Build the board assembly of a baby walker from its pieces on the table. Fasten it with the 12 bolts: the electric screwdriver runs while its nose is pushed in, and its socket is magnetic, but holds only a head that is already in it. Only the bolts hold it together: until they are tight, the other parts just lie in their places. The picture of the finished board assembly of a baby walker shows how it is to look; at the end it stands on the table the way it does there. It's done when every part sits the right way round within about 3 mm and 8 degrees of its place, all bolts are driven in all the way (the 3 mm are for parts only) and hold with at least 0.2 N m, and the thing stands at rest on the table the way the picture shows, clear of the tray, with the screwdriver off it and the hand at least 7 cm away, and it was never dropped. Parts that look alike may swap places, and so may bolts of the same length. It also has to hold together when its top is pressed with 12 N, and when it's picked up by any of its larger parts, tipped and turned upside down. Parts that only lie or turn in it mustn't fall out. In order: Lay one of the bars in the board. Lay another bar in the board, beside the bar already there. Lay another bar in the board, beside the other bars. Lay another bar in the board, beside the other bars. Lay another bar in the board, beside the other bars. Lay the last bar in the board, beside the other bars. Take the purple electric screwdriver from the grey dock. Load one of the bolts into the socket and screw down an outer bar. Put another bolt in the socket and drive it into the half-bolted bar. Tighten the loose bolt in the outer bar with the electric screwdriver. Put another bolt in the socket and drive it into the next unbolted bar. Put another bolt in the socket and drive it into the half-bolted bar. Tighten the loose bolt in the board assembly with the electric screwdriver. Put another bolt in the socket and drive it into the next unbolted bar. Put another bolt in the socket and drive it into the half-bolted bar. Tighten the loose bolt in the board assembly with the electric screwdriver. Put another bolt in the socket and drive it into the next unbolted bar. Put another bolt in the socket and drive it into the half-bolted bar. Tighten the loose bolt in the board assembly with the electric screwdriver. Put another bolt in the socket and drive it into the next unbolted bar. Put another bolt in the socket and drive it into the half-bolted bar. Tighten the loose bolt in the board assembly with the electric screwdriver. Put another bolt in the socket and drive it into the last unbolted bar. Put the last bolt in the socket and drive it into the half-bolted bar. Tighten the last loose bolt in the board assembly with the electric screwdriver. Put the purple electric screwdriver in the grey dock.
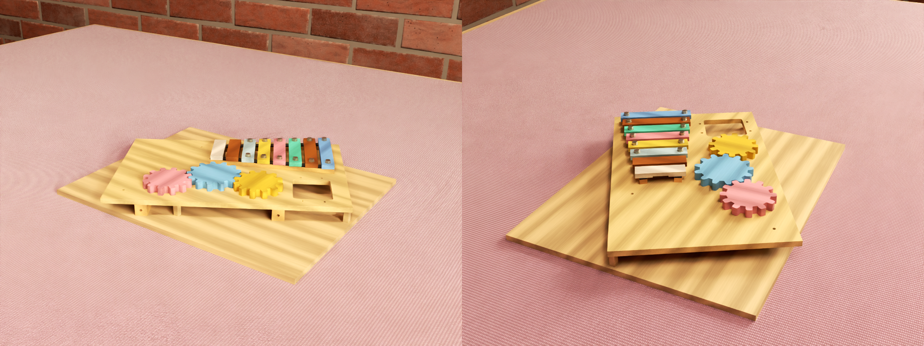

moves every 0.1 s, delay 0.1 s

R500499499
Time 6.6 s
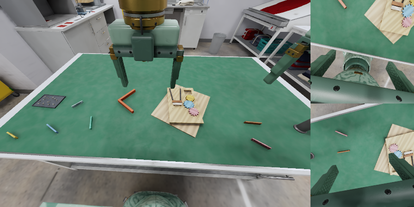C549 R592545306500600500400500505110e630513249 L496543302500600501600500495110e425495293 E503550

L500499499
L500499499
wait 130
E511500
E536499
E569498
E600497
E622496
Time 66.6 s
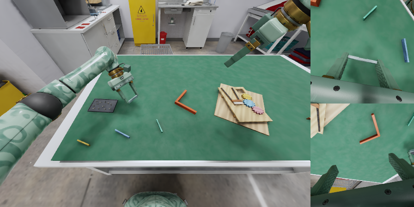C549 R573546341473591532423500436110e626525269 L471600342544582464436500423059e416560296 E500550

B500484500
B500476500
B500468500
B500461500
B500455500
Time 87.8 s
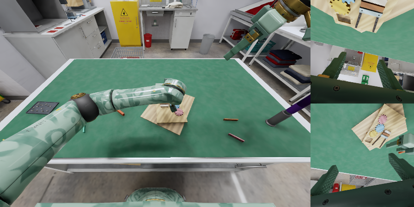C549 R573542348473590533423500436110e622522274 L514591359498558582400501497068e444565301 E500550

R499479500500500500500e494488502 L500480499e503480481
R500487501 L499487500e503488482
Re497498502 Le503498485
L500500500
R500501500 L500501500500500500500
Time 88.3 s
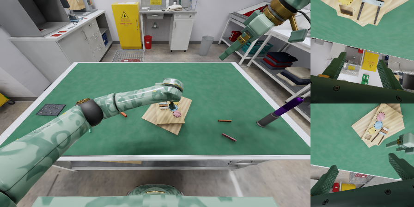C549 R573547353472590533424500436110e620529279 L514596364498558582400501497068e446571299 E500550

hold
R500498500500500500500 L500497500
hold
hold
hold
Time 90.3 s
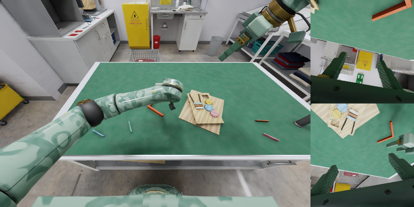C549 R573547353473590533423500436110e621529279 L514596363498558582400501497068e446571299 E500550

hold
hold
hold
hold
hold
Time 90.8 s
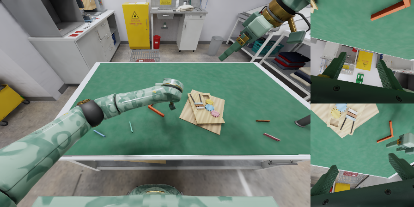C549 R573547353473590533424500436110e621529279 L514596363498558582400501497068e446571299 E500550

hold
hold
hold
hold
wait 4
L492501495498501500500
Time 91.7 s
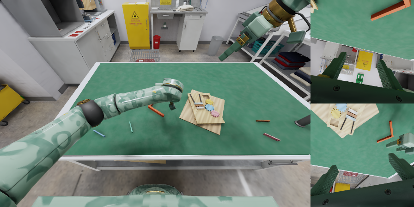C549 R573547353472590533424500436110e620529279 L514596363498558582400501497068e446571299 E500550

L480504489494502500500
L467507483490502500500
L456510479487503500500
L451512477486503501500
L449512477486503501504
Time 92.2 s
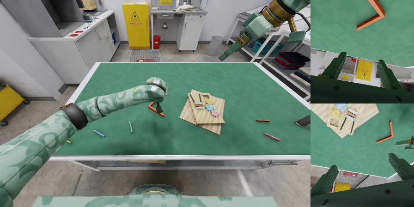C549 R573547353472590533424500436110e620529279 L498599355501570571400500501068e431574297 E500550

L450512477485503501500
L449512476485503501505
L449513475485503501500
L451513476485504501506
L451514476485504502500
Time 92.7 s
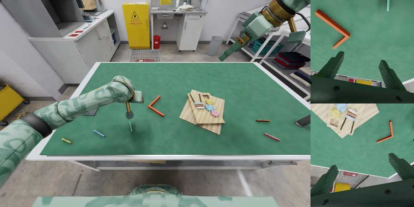C549 R573547353472590533424500436110e621529279 L470606343504586551400500508083e405573289 E500550

L449515476485503502503
L449514476485503502500
L450513474485503502500
L451514474485503502500
L452515476485504502500
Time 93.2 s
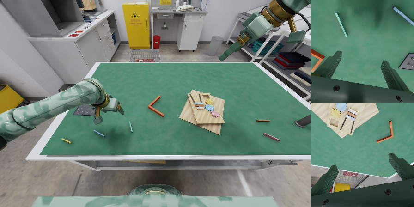C549 R573547353472590533424500436110e620529279 L440615328503597523401500515086e381566272 E500550

L452516476485504503500
L452516475486503503505
L452515476486503503500
L451513477486503503497
L450513477486503504500
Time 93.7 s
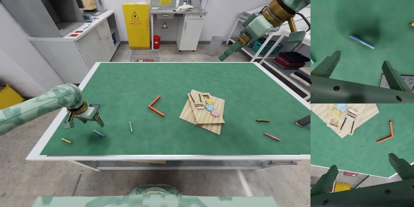C549 R573547353472590533424500436110e620529279 L414624315499600496403500522088e372560259 E500550

L450513477486503504500
L451514477487504504500
L451515477487504504500
L452515476487503504500
L455514477487503504500
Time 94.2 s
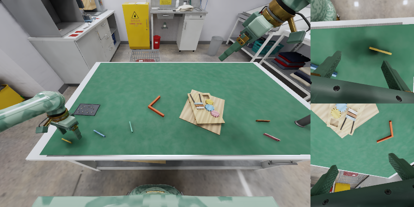C549 R573547353472590533424500436110e620529279 L387632302491595471404500529088e369558253 E500550

L462511480489503504500
L471507485492502503500
L483504491495501502500
L494501497
hold
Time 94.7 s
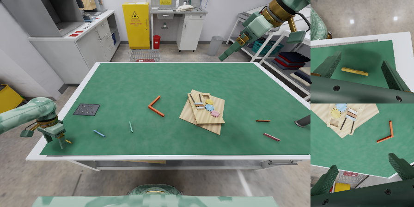C549 R573547353473590533424500436110e621529279 L373636295487590458405501532088e369559252 E500550

hold
hold
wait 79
L504501505498501501500
L509503513494501503500
L512504518491501504500
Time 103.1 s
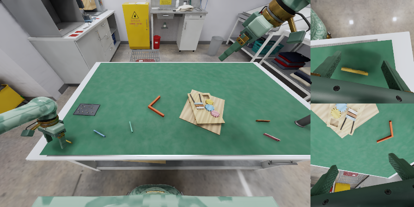C549 R573547353473590533424500436110e621529279 L374636296486589458405500532088e369560254 E500550

L512505520491501504500
L509506513493501503500
L504508503497501501500
L500510497
L499510495
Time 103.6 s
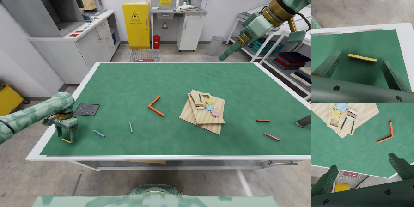C549 R573547353473590533424500436110e620529279 L379640303480582446406500534088e379568267 E500550

L499507497
L500503499
hold
hold
L500499499500500500460
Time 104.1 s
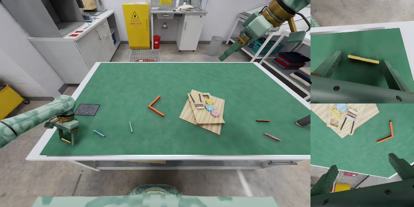C549 R573547353473590533424500436110e620529279 L379643302480582447406500534088e379569266 E500550

L500499499500500500460
L500499500500500500460
L500500500500500500490
L500500500500500500490
L500500499500500500490
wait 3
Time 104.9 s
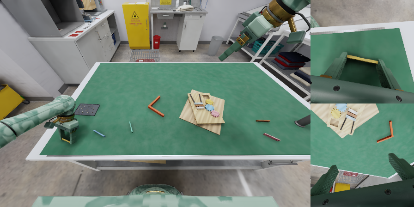C549 R573547353472590533424500436110e620529279 L379643302480582447406499534064e379569266 E500550

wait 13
L499493499
L499484499
L499474499
L499467499
L499468499
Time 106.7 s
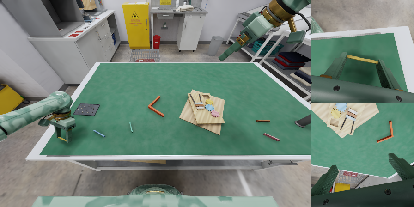C549 R573547353473590533424500436110e620529279 L378634302480582447406499534064e376565265 E500550

L500475500
L501485501499500500500
hold
hold
hold
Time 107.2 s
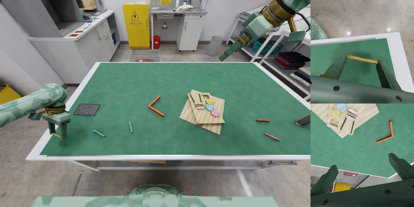C549 R573547353473590533424500436110e620529279 L378625302480582446406500534064e374559264 E500550

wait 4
L500499499 B500496500
B500488500
B500478500
B500469500
B501460500
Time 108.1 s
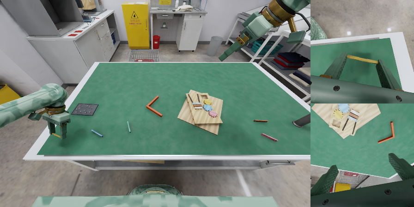C549 R573547353473590533423500436110e623529279 L379626302480582446406500534064e376559264 E500550

B501453501
B500448501
B500444500
B501441500
B501442500
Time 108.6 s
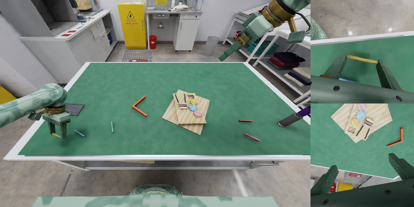C549 R573547353473590533423500436110e621529279 L378625302480582446406500534064e374559264 E500550

B500443501
B500447501
B501452500
B501459500
B500467500
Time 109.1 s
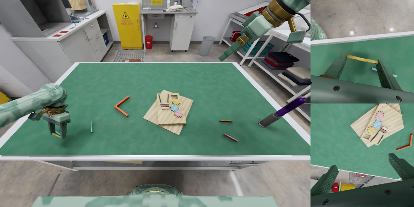C549 R573547353472590533424500436110e620529279 L378625302480582447406499534064e373559264 E500550

B500476500
B500486500
hold
hold
hold
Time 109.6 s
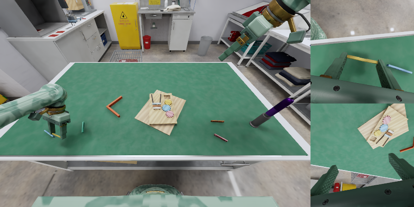C549 R573547353472590533424500436110e620529279 L378625302480582447406499534064e374559264 E500550

hold
hold
hold
hold
hold
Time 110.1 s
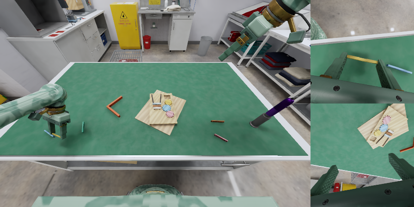C549 R573547353473590533424500436110e621529279 L378625302480582446406500534064e374559264 E500550

hold
hold
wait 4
L508500504503499499500
L519500509507498498500
L531499515510498497500
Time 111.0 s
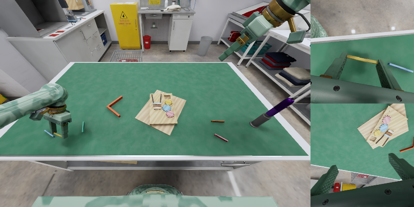C549 R573547353473590533424500436110e621529279 L381625304482584449406499533064e374559264 E500550

L539497519514497496500
L544497522516496495500
L546497524516496494500
L548498525516496495500
L549499524517496495500
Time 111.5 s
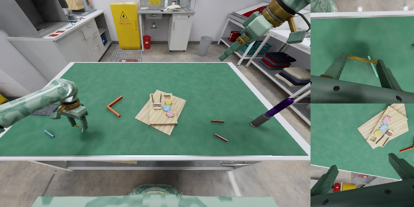C549 R573547353473590533424500436110e620529279 L404624315491596473404499527064e375561266 E500550

L549499524517496495500
L549498524517496496500
L548499525517496496500
L547499527517496496500
L546499526517496497500
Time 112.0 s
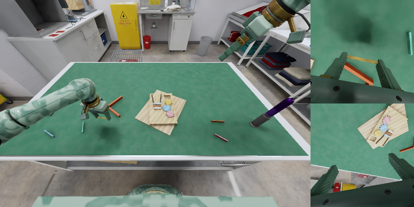C549 R573547353473590533424500436110e620529279 L433624331500600506402499518064e384568274 E500550

L547500525517496497500
L547501524518497497500
L546501524518497498500
L546500524518496498500
L546499525517496498500
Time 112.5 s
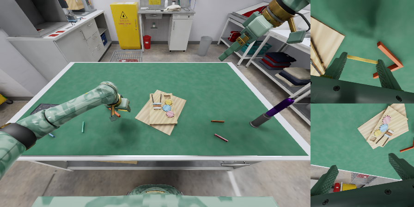C549 R573547353473590533424500436110e620529279 L458624345503593538401499510064e398578281 E500550

L547500525518496498500
L547502524518496499500
L548502523518496499500
L547503523518496499500
L545504523518496500500
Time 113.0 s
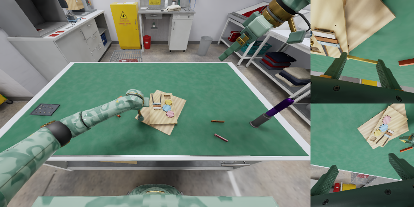C549 R573547353473590533423500436110e620529279 L484625358501576565400500502064e420585287 E500550

L543504523518496500500
L538505520516497500500
L532507516513498500500
L520512510508499500500
L508517504504500500500
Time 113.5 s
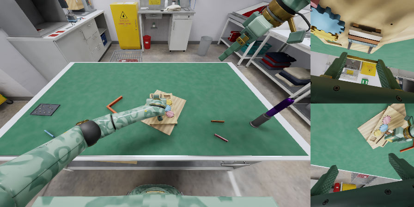C549 R573547353473590533423500436110e620529279 L503628368498558581400500497064e439587289 E500550

L500513501
L498505500
hold
hold
hold
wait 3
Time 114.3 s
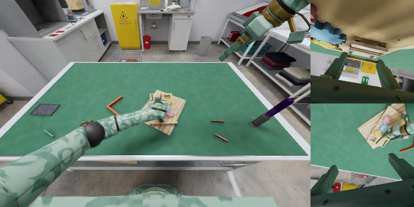C549 R573547353472590533424500436110e620529279 L503633369498557582400500497064e443588288 E500550

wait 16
L500502500500499500500
L499505501499498500500
L499507502
L499506501
L499504500
hold
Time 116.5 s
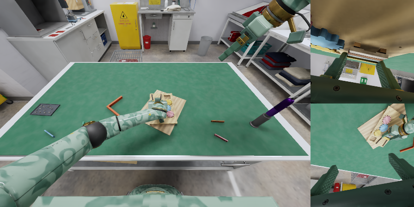C549 R573547353473590533424500436110e620529279 L503636369496557582400500495064e444588288 E500550

hold
hold
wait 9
L501499498
hold
hold
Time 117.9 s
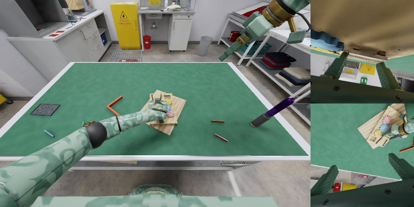C549 R573547353472590533424500436110e620529279 L503636369496557582400500495064e444589288 E500550

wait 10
L500499499500500500514
L500499499500500500509
hold
L500500500
hold
hold
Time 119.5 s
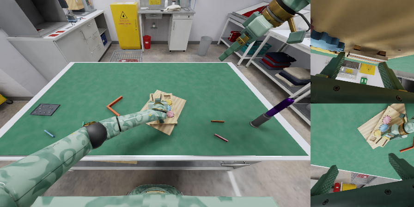C549 R573547353472590533424500436110e620529279 L503636369496558582400500495073e444589288 E500550

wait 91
R500501499500499500500 L500498499
R501509494500494500500 L500488498
R503520487500487500500 L499476497
R505531479500479500500 L497469496
R506537473500474500495 L492468496
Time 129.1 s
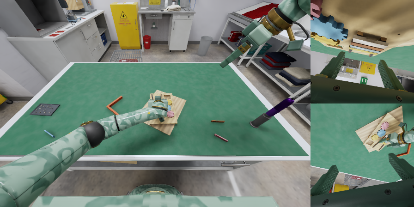C549 R574555348467590527437500422110e624534275 L503627368496558582400500495073e441588289 E500550

R507541472500472501500 L478472497
R507543473500471501493 L462478499
R507543473500471500500 L451486500
R508542474500472500496 L447491500
R508544473499473500500 L446494499
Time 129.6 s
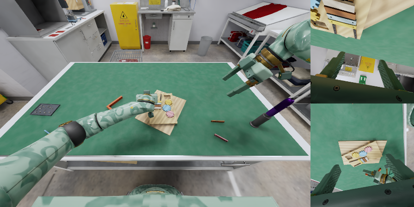C549 R578579333457590506487501401094e630545265 L482616367496557582400500496073e421586287 E500550

R508546473499474500500 L446497499e452488489
R508546473500474500500 L444499499
R508545473500474500500 L442500499
R508544473500474499500 L443502498
R509544474500474499503 L444504498
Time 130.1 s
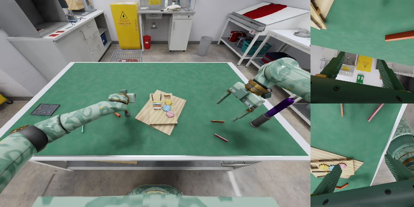C549 R582602320458590486531500405094e631551260 L455616366496557582400500495073e400581281 E500550

R510545476500475500500 L447506500
R512545477500476500496 L450508502
R512544477500477500500 L459507501
R510542478500478500500 L470505499
R507535482500481499500 L483503499
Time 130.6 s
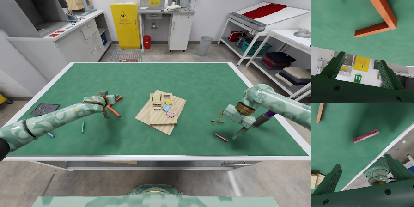C549 R589629306470589467574500433093e630562258 L428620366496557582400500496073e383572269 E500550

R505525487500486499500
R503513493500493500500
R501504498501498500500
hold
hold
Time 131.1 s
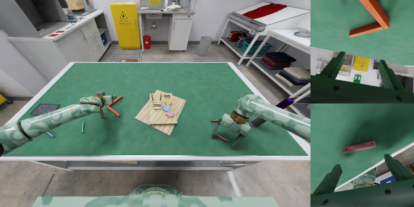C549 R590636303475590464582500443093e629565258 L426620366496557582400500495073e382572268 E500550

hold
hold
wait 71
R503500503497500501500
R507501510494501504500
R510502514492501506500
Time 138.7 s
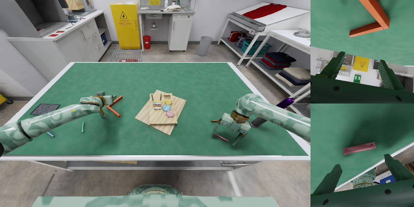C549 R591636304473588461582500443093e628565259 L426620366496557582400500495073e382572268 E500550

R510505513492501505500
R506508508495501504500
R501510501
R499510497499500500500
R498509496
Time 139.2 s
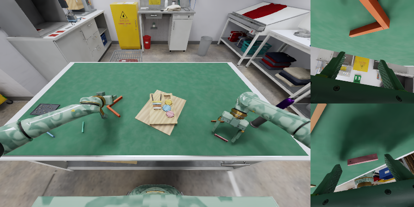C549 R594641308466582453581500441093e622570267 L426620366496557582400500495073e382572268 E500550

R499506497e500499500
hold
hold
R500500500501500500460
R500500500500500500460
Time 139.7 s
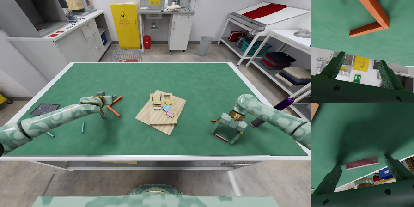C549 R594643307466582453581500441092e622570267 L426620366496557582400500495073e382572268 E500550

R500499500500500500460
R499499500500500500490
R500499499500500500490
R500500499500500500490
hold
hold
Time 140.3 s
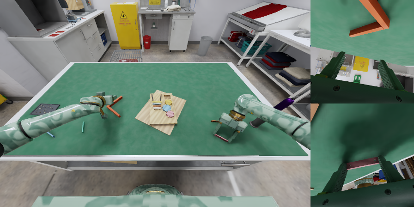C549 R594643307466582453581500441068e622570267 L426620366496557582400500495073e382572268 E500550

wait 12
R500499500
R500491500
R500478500
R495466503502499499500
R488459508505498497500
R478466517509495494500
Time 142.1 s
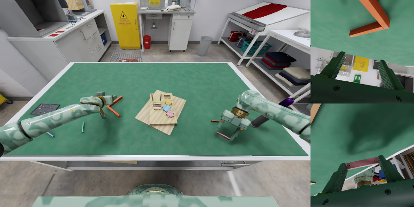C549 R592632309468584455582500442068e625563265 L426620366496557582400500495073e382572268 E500550

R467482526514493491500
R460493531518492490500
R459496532520491490500
R459498532520491490500
R458500533521491490500
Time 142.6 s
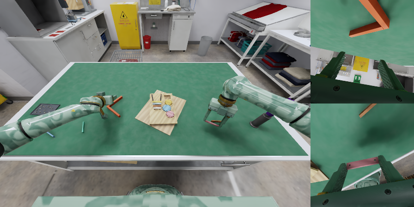C549 R575624322487596476588501453068e620564273 L426620366496557582400500495073e382572268 E500550

R457501533522491491500
R455500533522491492500
R454499534522491493500
R453499535522491494500
R453500535522490494500
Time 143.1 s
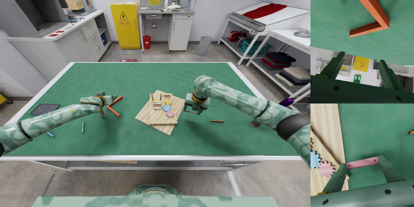C549 R548624342505598519596501471068e600571288 L426620366496557582400500495073e382572268 E500550

R453502534523490495500
R454504533524491496500
R455504531523491497500
R454502531523490497500
R454501531524490498500
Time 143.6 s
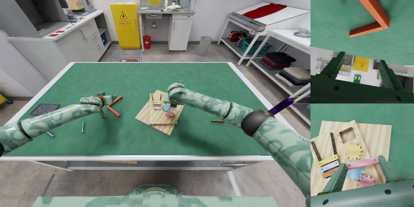C549 R525625359506584554599501487068e584577292 L426620366496557582400500495073e382572268 E500550

R457503529522491499500
R462508524519492499500
R474514515513494499500
R488519505506497500500
R498516500
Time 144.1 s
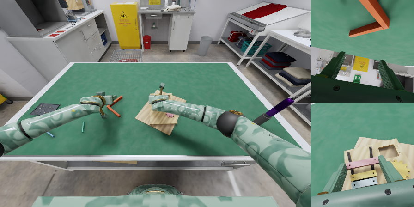C549 R504629374498559581600500502068e565581294 L426620366496557582400500495073e382572268 E500550

R501508498
hold
hold
hold
hold
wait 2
